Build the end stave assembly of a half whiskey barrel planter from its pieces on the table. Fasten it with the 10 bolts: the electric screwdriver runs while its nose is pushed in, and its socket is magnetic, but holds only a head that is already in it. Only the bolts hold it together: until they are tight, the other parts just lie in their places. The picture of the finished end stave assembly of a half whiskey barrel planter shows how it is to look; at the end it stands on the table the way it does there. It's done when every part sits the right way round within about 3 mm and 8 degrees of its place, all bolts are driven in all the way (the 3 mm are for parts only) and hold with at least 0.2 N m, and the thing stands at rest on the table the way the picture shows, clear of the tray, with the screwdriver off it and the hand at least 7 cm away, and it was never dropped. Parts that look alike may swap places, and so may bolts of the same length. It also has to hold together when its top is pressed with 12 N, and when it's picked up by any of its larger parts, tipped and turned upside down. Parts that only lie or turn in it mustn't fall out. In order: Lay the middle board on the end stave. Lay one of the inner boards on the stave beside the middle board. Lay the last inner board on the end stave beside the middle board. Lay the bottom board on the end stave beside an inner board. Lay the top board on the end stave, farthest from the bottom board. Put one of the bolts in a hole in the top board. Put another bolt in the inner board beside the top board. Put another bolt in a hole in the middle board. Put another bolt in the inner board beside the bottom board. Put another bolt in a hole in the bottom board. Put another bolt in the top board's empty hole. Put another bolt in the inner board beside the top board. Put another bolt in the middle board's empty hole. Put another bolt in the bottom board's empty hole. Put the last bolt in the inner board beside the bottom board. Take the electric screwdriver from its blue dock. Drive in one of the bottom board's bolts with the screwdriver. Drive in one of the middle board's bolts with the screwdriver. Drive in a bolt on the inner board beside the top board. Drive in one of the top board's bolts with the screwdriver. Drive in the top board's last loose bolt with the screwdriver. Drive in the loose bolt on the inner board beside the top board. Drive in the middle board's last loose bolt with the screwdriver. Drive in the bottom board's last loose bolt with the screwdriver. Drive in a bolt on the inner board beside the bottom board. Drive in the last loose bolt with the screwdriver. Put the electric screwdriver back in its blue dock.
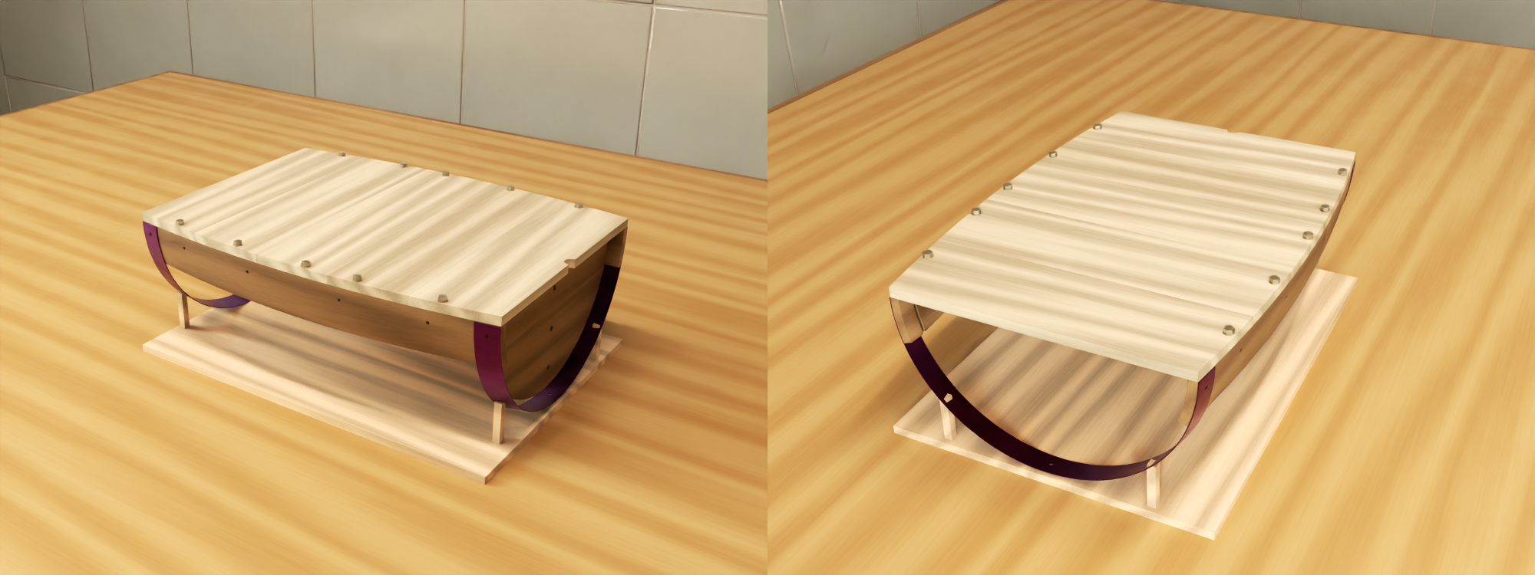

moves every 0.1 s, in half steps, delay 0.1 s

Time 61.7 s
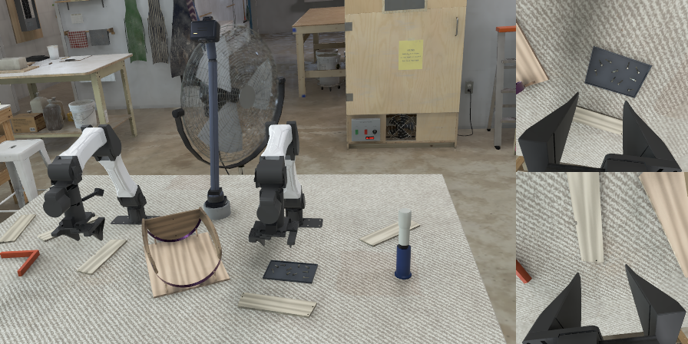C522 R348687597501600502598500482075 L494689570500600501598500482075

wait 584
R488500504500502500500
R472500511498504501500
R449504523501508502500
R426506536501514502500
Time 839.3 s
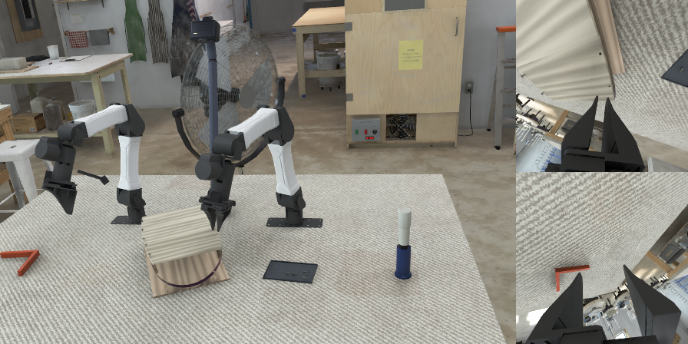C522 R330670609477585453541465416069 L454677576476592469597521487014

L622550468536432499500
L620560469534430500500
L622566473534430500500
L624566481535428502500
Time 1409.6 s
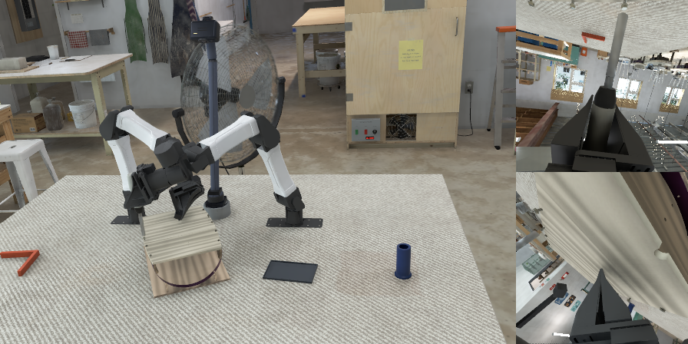C522 R417684614519568429533563570000 L384652588403524502498499400029

L490464503
L491462500
L491464500
L490466503
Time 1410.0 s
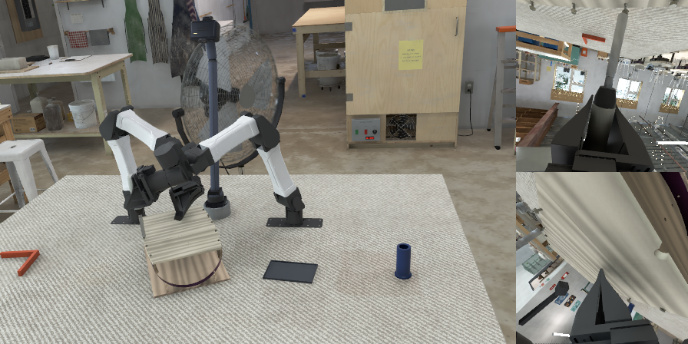C522 R417684614519568429533563570000 L383654589403524502498499400029

L492468502492502511500
L496472500495502507500
L497476499
L500478500497502506500
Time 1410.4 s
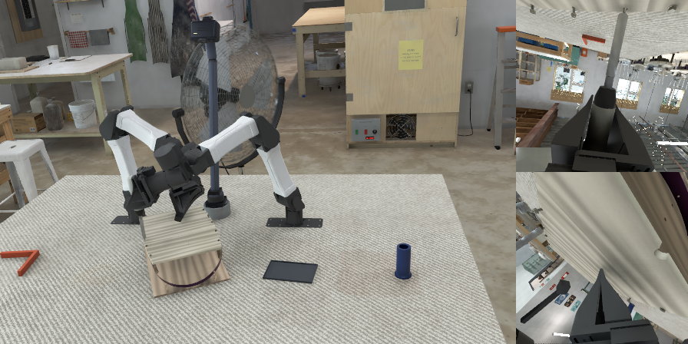C522 R417684614519568429533563570000 L384655588403524502498499400029

L499478503497500506500
L492480502
L490480499
L488480499
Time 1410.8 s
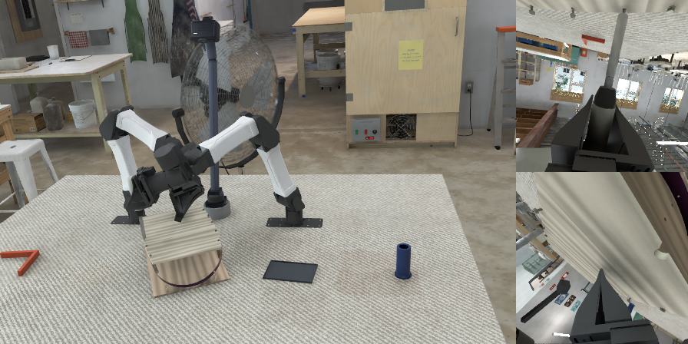C522 R417684614519568429533563570000 L383655589403524502498500400029

L488480499
hold
L489480501496502505500
hold
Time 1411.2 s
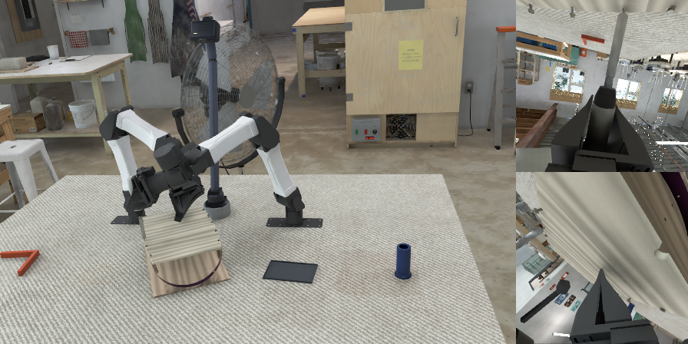C522 R417684614519568429533563570000 L383655588403525502498500400029

hold
hold
hold
hold
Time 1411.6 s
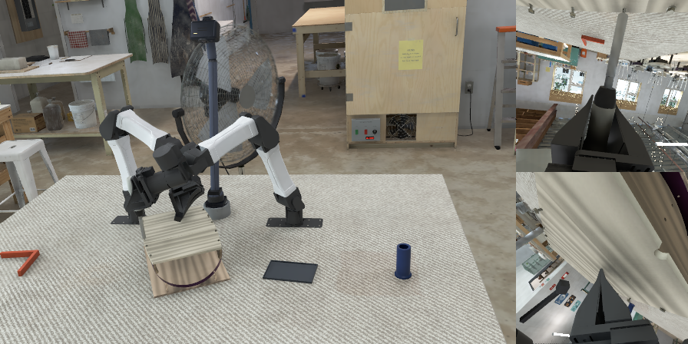C522 R417684614519568429533563570000 L383655588403525502498500400029

hold
hold
hold
hold
hold
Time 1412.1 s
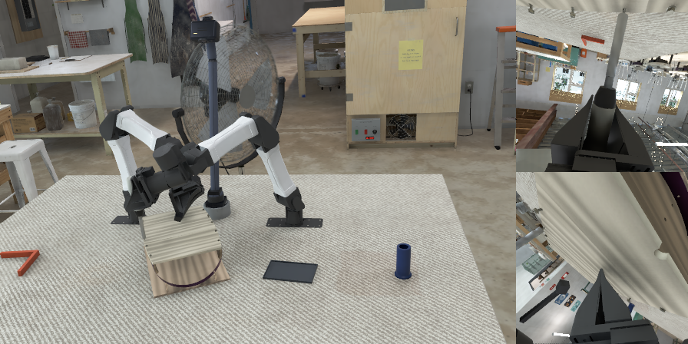C522 R417684614519568429533563570000 L383655588403525502498500400029

hold
hold
hold
hold
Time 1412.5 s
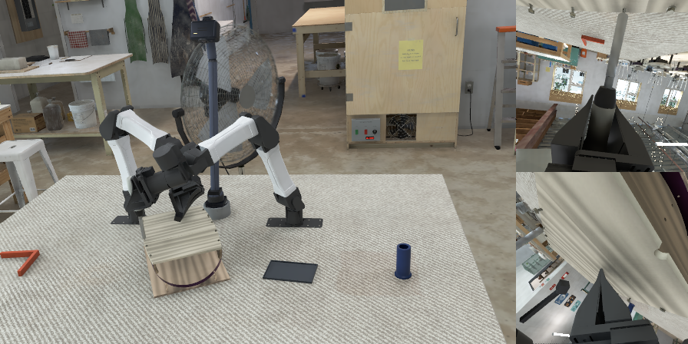C522 R417684614519568429533563570000 L383655588403525502498500400029

hold
hold
hold
hold
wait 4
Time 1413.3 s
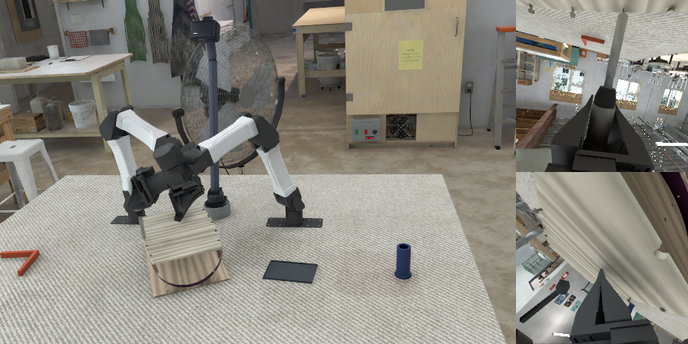C522 R417684614519568429533563570000 L383655588403525502498500400029

hold
hold
hold
hold
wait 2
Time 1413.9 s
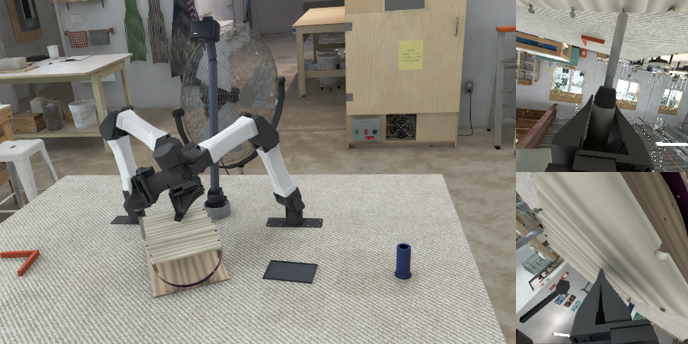C522 R417684614519568429533563570000 L383655588403525502498500400029

hold
hold
hold
hold
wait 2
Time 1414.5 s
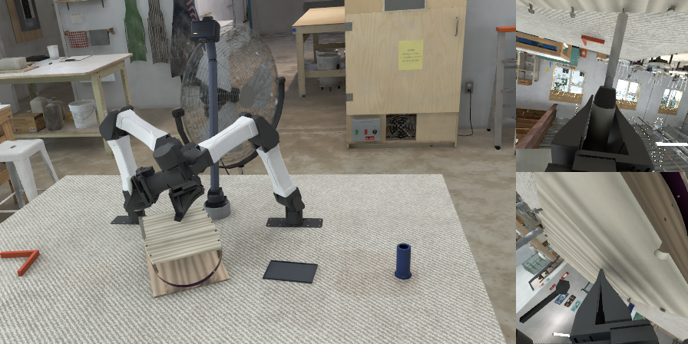C522 R417684614519568429533563570000 L383655588403525502498500400029

hold
hold
hold
hold
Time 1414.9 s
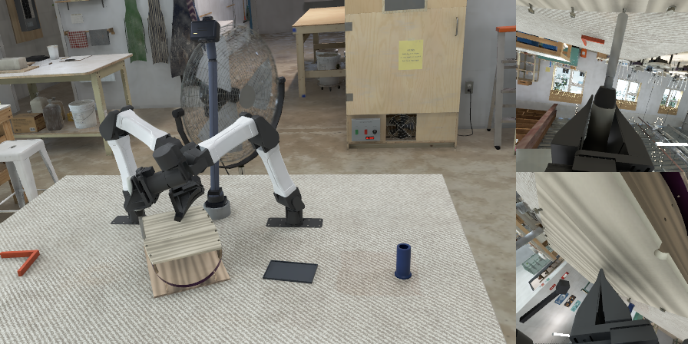C522 R417684614519568429533563570000 L383655588403525502498500400029

hold
hold
hold
hold
hold
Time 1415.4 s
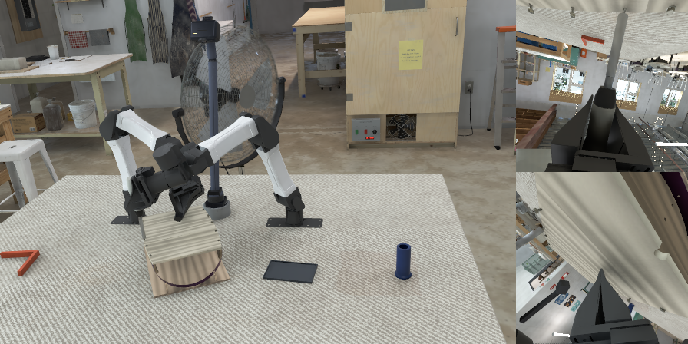C522 R417684614519568429533563570000 L383655588403525502498500400029

hold
hold
hold
hold
